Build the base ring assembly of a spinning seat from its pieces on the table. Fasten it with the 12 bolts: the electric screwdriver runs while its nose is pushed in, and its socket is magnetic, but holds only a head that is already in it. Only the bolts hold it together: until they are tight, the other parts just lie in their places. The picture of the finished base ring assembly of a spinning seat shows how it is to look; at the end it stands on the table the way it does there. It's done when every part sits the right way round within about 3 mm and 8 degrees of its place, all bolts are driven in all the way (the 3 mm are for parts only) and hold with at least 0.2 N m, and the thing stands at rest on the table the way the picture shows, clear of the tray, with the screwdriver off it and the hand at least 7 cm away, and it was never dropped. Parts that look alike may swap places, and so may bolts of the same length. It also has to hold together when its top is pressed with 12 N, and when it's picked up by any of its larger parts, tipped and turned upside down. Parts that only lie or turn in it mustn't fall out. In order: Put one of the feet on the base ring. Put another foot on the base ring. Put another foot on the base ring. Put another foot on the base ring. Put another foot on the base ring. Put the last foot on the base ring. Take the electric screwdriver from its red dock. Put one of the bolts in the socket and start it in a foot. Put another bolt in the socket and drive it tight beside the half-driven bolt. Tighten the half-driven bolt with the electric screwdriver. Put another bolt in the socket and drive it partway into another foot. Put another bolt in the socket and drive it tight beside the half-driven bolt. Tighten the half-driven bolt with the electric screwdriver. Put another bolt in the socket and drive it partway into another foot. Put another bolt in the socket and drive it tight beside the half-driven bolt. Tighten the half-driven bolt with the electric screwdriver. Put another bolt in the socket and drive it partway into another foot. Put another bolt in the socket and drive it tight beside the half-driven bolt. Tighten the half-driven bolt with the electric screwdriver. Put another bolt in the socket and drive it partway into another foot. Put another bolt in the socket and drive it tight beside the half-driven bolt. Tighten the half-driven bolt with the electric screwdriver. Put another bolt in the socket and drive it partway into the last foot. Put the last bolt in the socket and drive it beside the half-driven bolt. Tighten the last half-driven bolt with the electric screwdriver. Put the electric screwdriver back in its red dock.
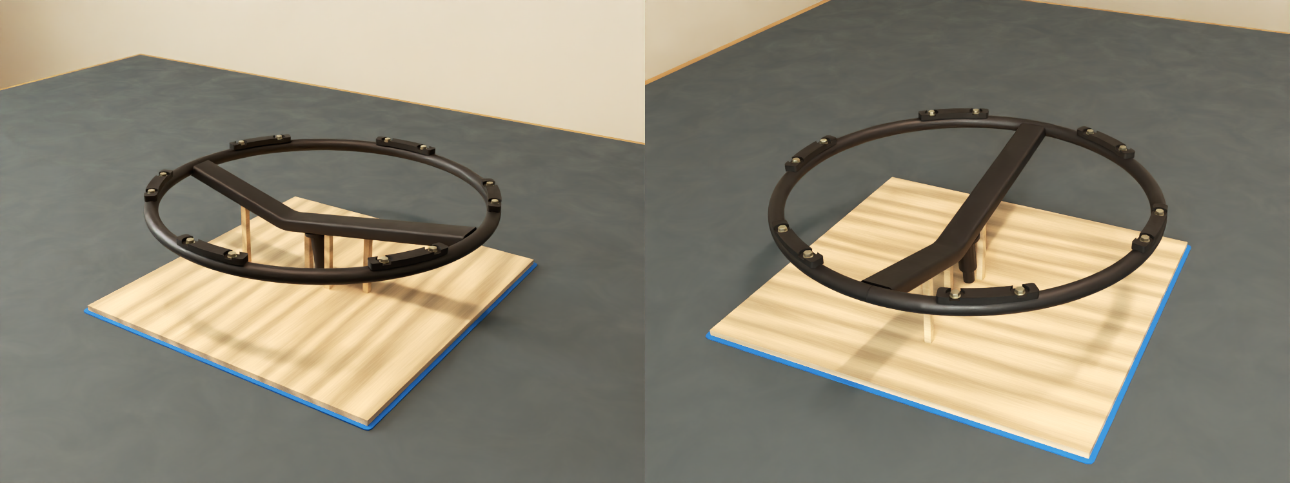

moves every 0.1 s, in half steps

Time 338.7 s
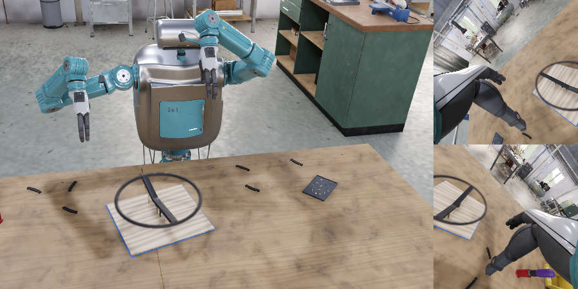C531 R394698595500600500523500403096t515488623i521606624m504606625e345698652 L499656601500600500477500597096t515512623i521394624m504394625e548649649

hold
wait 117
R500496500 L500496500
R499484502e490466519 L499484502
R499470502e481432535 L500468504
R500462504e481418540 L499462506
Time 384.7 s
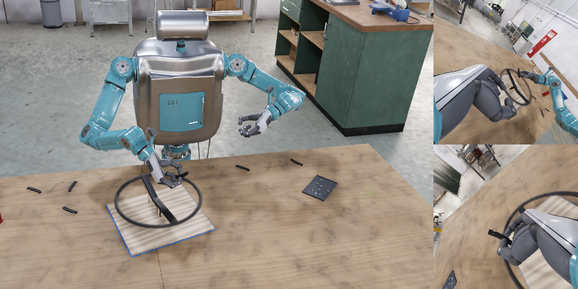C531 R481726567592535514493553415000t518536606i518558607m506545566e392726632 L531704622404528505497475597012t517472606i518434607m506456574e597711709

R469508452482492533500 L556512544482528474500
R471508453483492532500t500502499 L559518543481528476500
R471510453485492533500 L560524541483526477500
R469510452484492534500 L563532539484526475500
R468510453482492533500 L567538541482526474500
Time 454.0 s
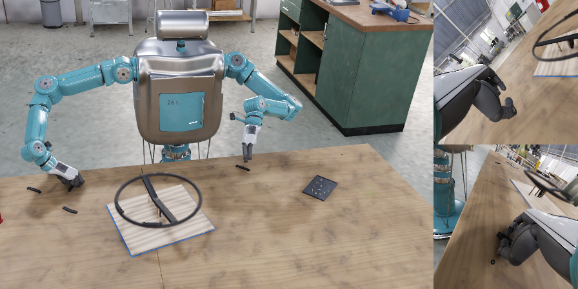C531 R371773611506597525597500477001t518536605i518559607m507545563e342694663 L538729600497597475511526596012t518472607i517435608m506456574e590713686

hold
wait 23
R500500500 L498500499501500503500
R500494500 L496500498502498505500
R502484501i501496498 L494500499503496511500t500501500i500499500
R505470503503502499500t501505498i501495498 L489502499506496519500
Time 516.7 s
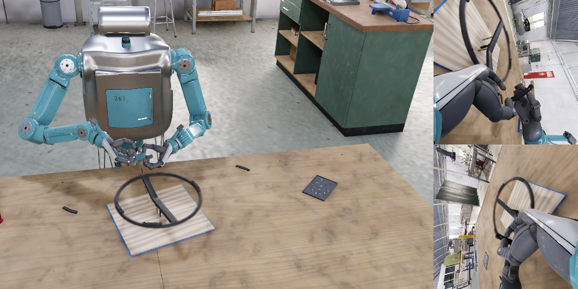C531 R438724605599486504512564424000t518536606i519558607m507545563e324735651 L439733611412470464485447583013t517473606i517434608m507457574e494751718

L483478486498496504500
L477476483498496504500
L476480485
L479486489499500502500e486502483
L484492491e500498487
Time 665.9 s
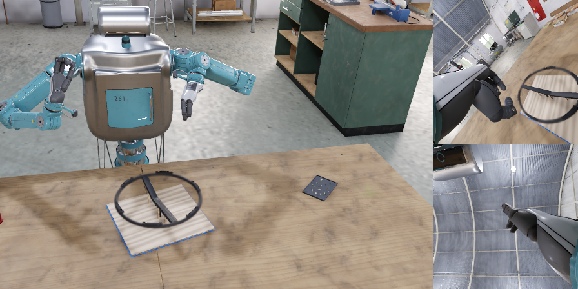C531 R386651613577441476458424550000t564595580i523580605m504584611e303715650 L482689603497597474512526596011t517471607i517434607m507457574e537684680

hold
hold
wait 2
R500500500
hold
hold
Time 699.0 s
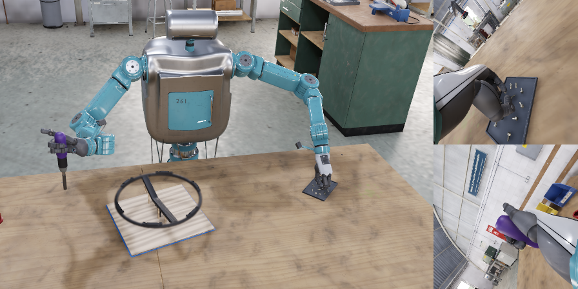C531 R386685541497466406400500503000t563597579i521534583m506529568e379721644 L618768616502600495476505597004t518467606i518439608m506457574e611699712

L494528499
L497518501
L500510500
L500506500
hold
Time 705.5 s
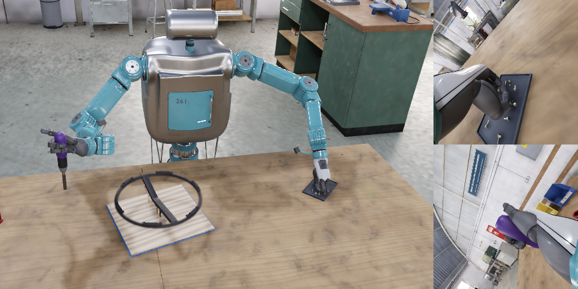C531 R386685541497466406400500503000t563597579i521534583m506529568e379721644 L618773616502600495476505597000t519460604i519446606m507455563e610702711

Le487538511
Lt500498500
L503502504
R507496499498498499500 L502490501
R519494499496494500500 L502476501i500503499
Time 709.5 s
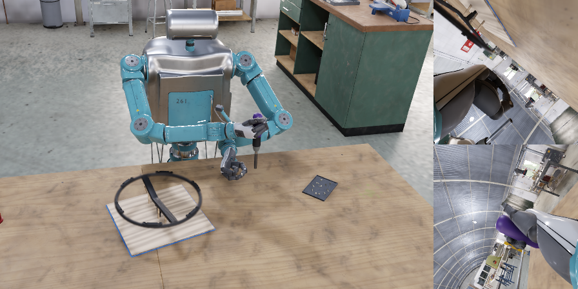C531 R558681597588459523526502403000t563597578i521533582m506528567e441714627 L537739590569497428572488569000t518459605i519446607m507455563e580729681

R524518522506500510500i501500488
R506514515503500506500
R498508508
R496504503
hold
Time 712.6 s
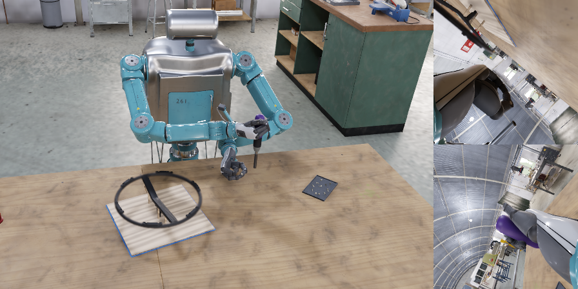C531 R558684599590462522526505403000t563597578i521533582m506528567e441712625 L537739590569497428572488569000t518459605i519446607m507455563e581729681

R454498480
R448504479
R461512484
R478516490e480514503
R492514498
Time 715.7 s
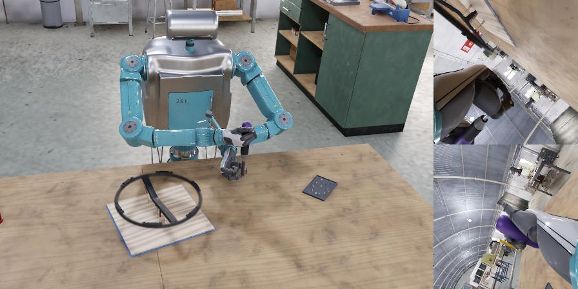C531 R548689595590462522526505403000t563597578i520533582m506528567e431717626 L537738590569497428572488569000t519459606i519447606m507455563e581729681

R497484501
R500484500i501500488
R500484500 Lt500498499i500502499
R500488500 Lm500500501
Lm500500502
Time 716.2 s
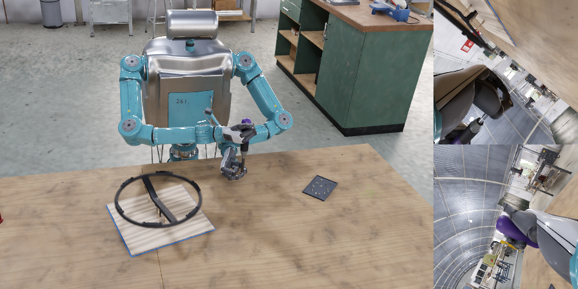C531 R547685595590461522526505403000t563597578i521533582m505528567e430714624 L537739590569497428572488569000t518458605i519447606m507455563e581729681

Lt500498499i500502500
Lm499500500
Lm500500499
Lt500497499i500503499
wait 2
Lm500499499
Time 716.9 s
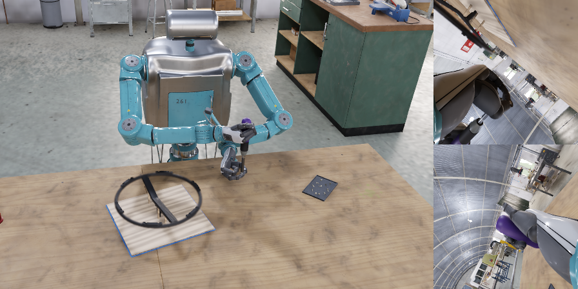C531 R547685595590462522526505403000t563597578i521533582m505528567e430714624 L537739590569497428572488569000t518458606i519448607m507455563e581729681

hold
hold
hold
hold
hold
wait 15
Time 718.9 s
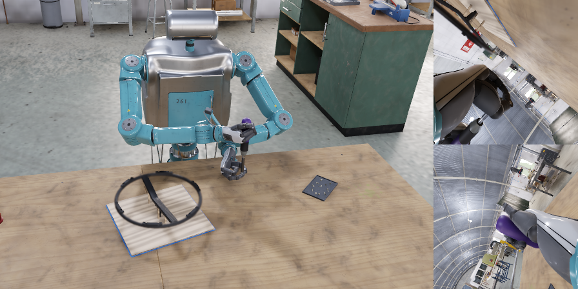C531 R547685595590461522526505403000t563597578i521533582m505528567e430714624 L537739590569497428572488569000t518458606i519448607m507454563e581729681

hold
hold
hold
hold
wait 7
R500496500 Lt501493496i501506497m500501501
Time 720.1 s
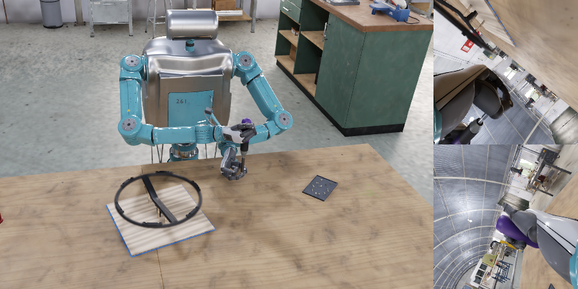C531 R547685595590461522526505403000t563597578i521533582m505528567e430714624 L537739590569497428572488569000t518458606i519448607m507454563e581729681

R499492502 L499502502t502486491i503512492m500501502
R495488504499500502500 L494506506t503480485i504518486
R486488513496502503500 L486510513t503479484i504519486m500500501
R469492520494506506500 L480510521m500500499
R445504518495510509500 L475510525502500505500t503479484i504519485
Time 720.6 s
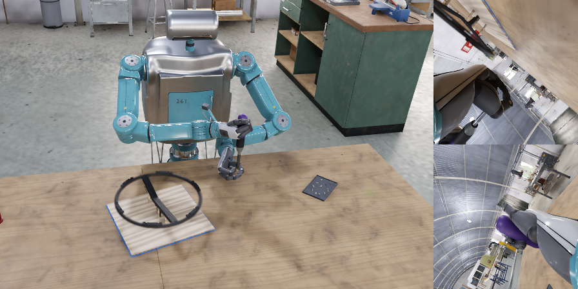C531 R542683598591464520522503403000t563597578i521533582m505528567e426710622 L534741593569497428572488569000t518457606i519449607m507455564e579731682

R425514509496512507500 L474510522501500510500i504518486
R408518493498514504500 L475512512504500518500t502488490i503511491m500500503
R400518480499516502500i501500488 L480514498506500526500t500501498i500499498m500500506
R396512473501518498500 L486514488507498533500t500509501i499491500m500501509
R399508473500518496500 L489516483508498536500i499491501
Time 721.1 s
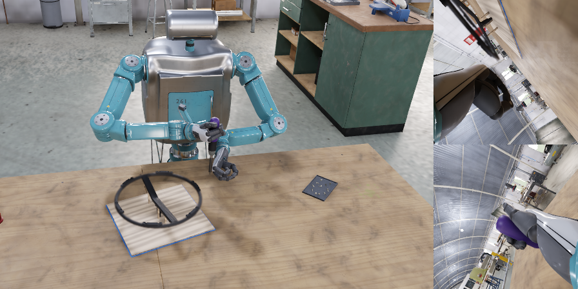C531 R517688593594465506507503400000t563597578i521532582m505528566e404711624 L529745594568516428572502569000t518462606i519444607m507456571e575735683

R412508477500516496500 L488514480507498538500t500507501m499500505
R430510483500512496500 L488514480509496539500e489502492
R456516490502506496500 L490514481509496539500
R477520492501504498500 L490512481509496539500
R491518495 L488512484509496539500
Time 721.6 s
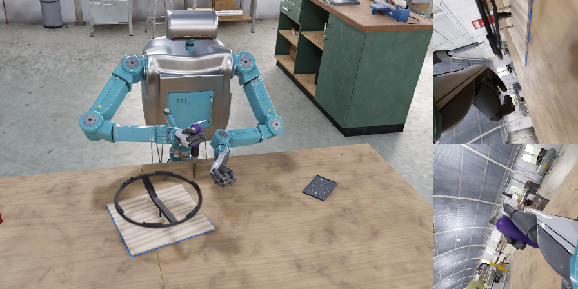C531 R504692589593462498499504400000t563597578i521532582m505528566e392714630 L525750589559544433566521572003t518466606i518439608m506456574e572736682

R496512498 L485508485507494538500
R500504500 L487506486508492536500
L488506484510492537500
L487504486510492537500
R500500500 L486502488510492537500
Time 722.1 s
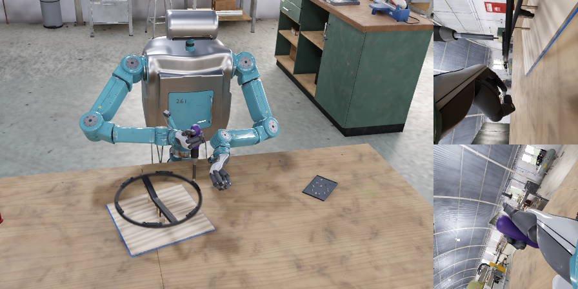C531 R504693589593462498499504400000t563597578i521532582m505528566e392715631 L521752585544567441550536579003t518466606i518439608m506456574e567738681

L484502487508490536500e486502492
L484500487508490536500
L486498488510490537500
L486496488510488537500
L486494488508488536500
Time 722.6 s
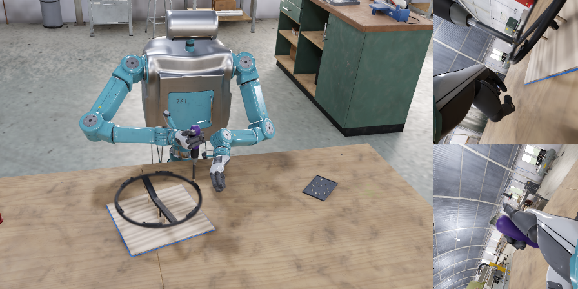C531 R504693589593462498499504400000t563597578i521532582m505528566e392715631 L516752582524584451528543586003t518466606i518439608m506456574e562739679

L487494491508488536500
L487492491510486535500
L485490490510486535500
L486488488509486534500e486494488
L488488489509486534500e498488483
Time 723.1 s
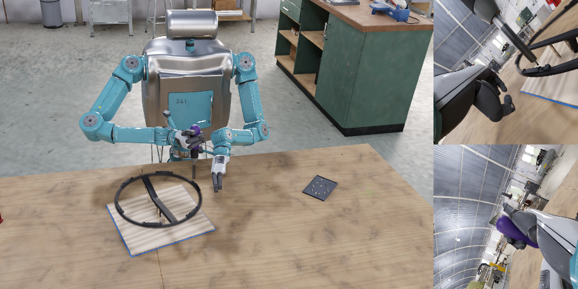C531 R503693589593462498499504400000t563597578i521532582m505528566e392715631 L512750579500591459503541591003t518466606i518439608m506456574e556739677

L489488492509486530500e500488484
L489490494507488524500e500492487
L491492495504492518500
L495496497501496510500e506494494
hold
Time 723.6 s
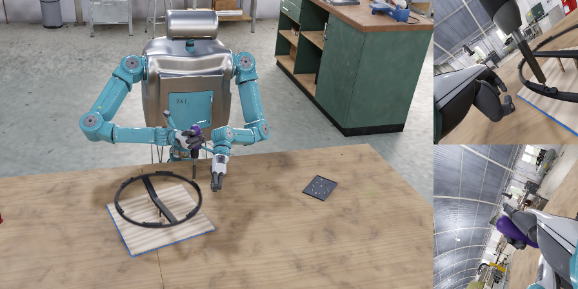C531 R504693589593462498499504400000t563597578i521532582m505528566e392715631 L509748578487592463489536593003t518466606i518439608m506456574e556737673

hold
hold
hold
hold
L500500500502500501500
hold
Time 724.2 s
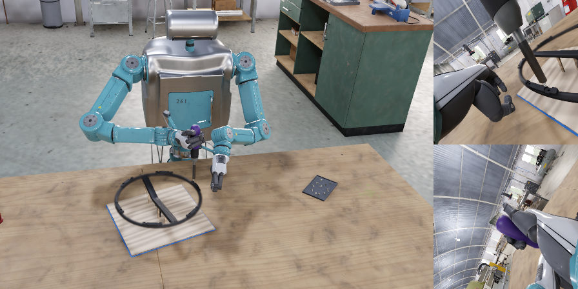C531 R504693589593462498499504400000t563597578i521532582m505528566e392715631 L509749578487592464489535593003t518466606i518439608m506456574e557737673

hold
hold
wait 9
R500500500
R500506500e500498500
R500510500
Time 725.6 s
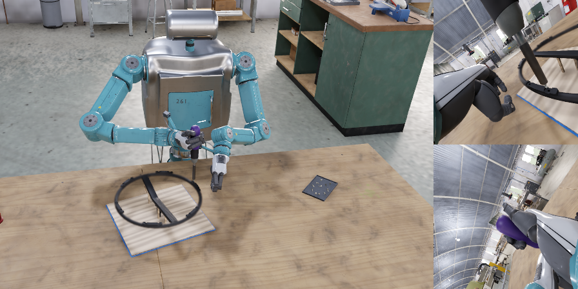C531 R504694589593462498499504400000t563597578i521532582m505528566e392716631 L509749578487592464489535593003t518466606i518439608m506456574e556737673

R500510500
hold
R498502499
hold
R500502500
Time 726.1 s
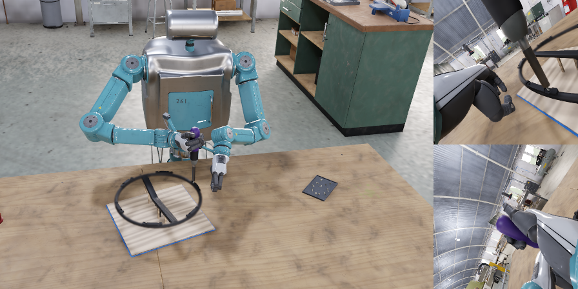C531 R503695589593462498499504400000t563597578i521532582m505528566e392716632 L509749578487592464489535593003t518466606i518439608m506456574e556736673

R500502500
R499504502
hold
R500498500
hold
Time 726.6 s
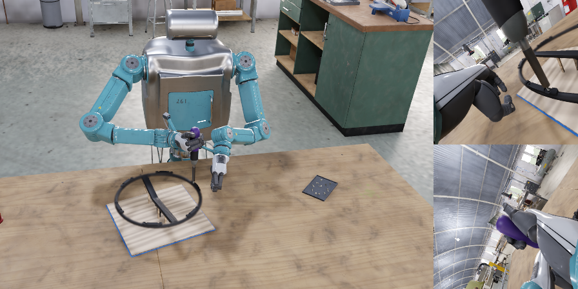C531 R503696589593463498499504400000t563597578i521532582m506528566e392716632 L509749578487592464489535593003t518466606i518439608m506456574e556736673

hold
hold
hold
hold
hold
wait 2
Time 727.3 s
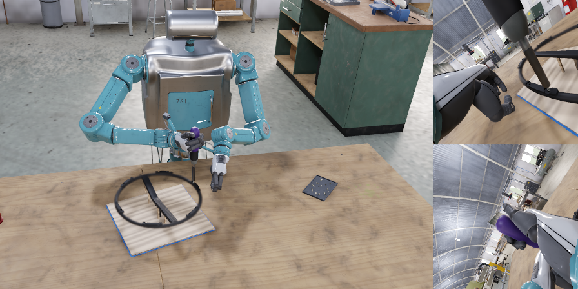C531 R503696589593462498499504400000t563597578i521532582m506528566e392716632 L509749578487592464489535593003t518466606i518439608m506456574e556736673

hold
R500496500
R500492500
hold
hold
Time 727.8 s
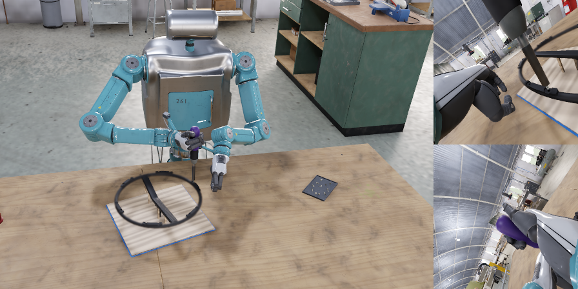C531 R503695589593462498499504400000t563597578i521532582m505528566e391716632 L509749578487592464489535593003t518466606i518439608m506456574e556736673

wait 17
R502500501
hold
hold
R500502500
R500504500
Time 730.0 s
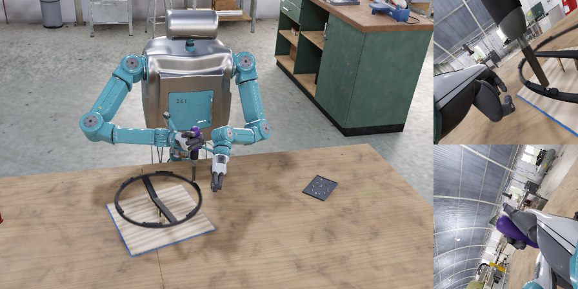C531 R503695589593462498499504400000t563597578i521532582m505528566e392716632 L509749578487592464489535593003t518466606i518439608m506456574e556736673

hold
R500502500
R500504500
hold
R501502498
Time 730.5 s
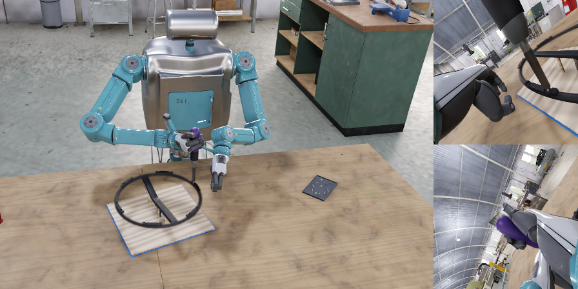C531 R503696589593462498499504400000t563597578i521532582m505528566e392717632 L509749578487592464489535593003t518466606i518439608m506456574e556736673

R501502498
R500504500
hold
R499502502
R502502501
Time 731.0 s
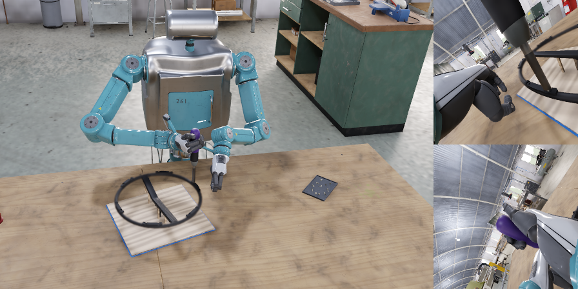C531 R503697589593462498499504400000t563597578i521532582m505528566e392717633 L509749578487592464489535593003t518466606i518439608m506456574e556736673

R502502501
hold
R500498500
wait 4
Ri501500487
hold
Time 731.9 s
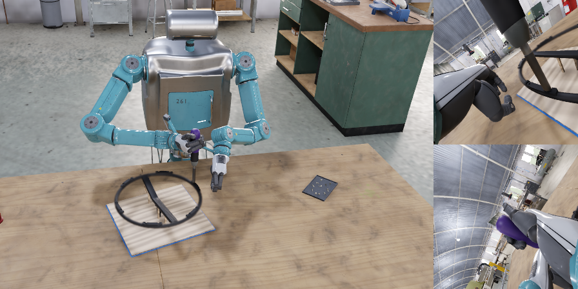C531 R504697589593462498499504400000t563597578i521532581m505528566e392718633 L509749578487592464489535593003t518466606i518439608m506456574e556736673

hold
hold
hold
hold
hold
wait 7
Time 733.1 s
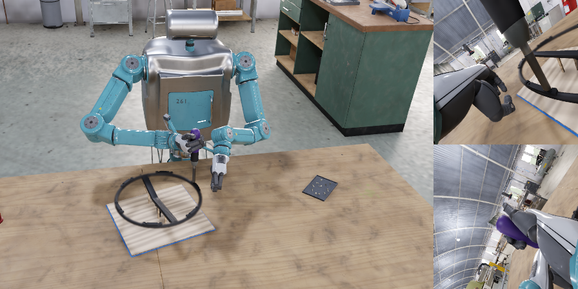C531 R504697589593462498499504400000t563597578i521532581m505528566e392718632 L509749578487592464489535593003t518466606i518439608m506456574e556736673

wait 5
R500498500
R501496498
hold
R501500498
R501502498
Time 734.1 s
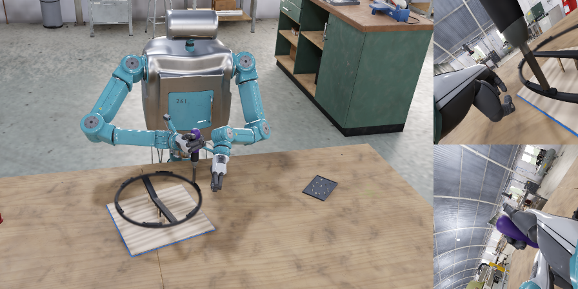C531 R504697589593462498499504400000t563597578i521532581m505528566e392717632 L509749578487592464489535593003t518466606i518439608m506456574e556736673

R500502500
R502502501
hold
R500502500
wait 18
R499500502
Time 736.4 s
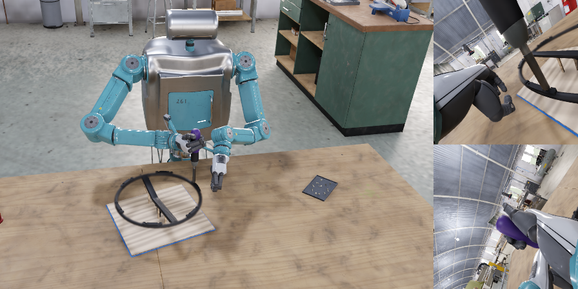C531 R504697589593463498499504400000t563597578i521532581m506528566e392717632 L509749578487592464489535593003t518466606i518439608m506456574e556736673

hold
R499500502
R498500504
hold
hold
hold
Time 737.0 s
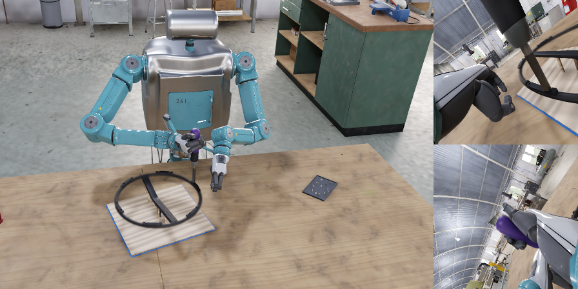C531 R504697590593463498499504400000t563597578i521532581m505528566e392718633 L509749578487592464489535593003t518466606i518439608m506456574e556736673

R501500498
hold
R501500498
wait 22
R500500500501500498500
R500502500
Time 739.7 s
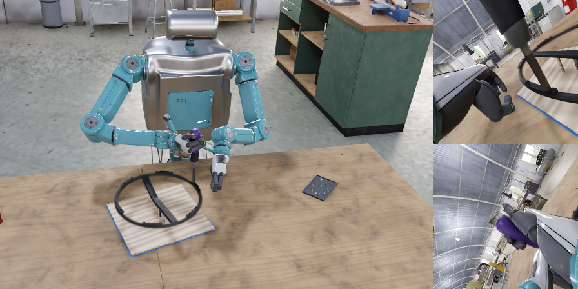C531 R504697589593462498499504400000t563597578i521532581m505528566e392718633 L509749578487592464489535593003t518466606i518439608m506456574e556736673

R500506500
R500508500
R501510498501500498500
hold
R500508500
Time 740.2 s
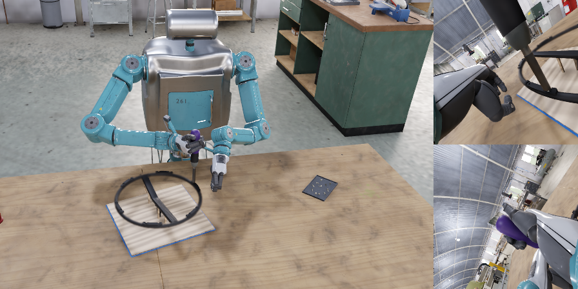C531 R504698589593462498499504400000t564597578i521532581m506528566e392718633 L509748578487592464489535593003t518466606i518439608m506456574e556736673

hold
R499508502
hold
hold
hold
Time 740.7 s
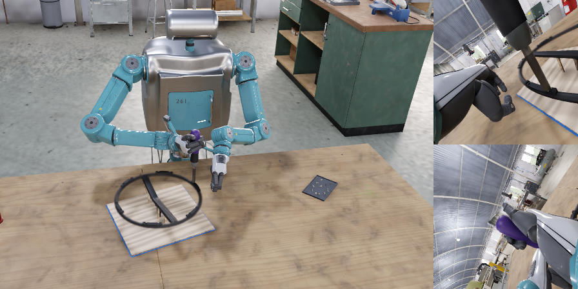C531 R504698589593462498499504400000t564597578i521532581m506528566e392718633 L509749578487592464489535593003t518466606i518439608m506456574e556736673

hold
hold
hold
hold
hold
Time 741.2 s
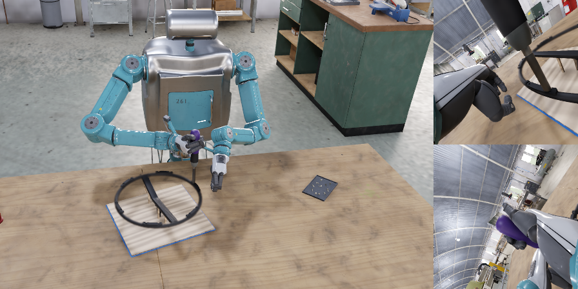C531 R504698589593462498499504400000t564597578i521532581m506528566e392718633 L509749578487592464489535593003t518466606i518439608m506456574e556736673

hold
hold
hold
hold
R500504500
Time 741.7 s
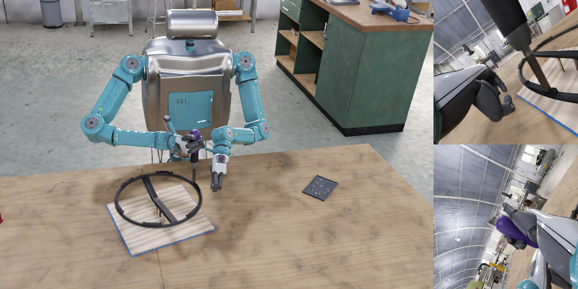C531 R504698589593462498499504400000t564597578i521532581m506528566e392718633 L509748578487592464489535593003t518466606i518439608m506456574e556736673

R500500500
R500496500
R500496500
R500494500500500500500
R502490501
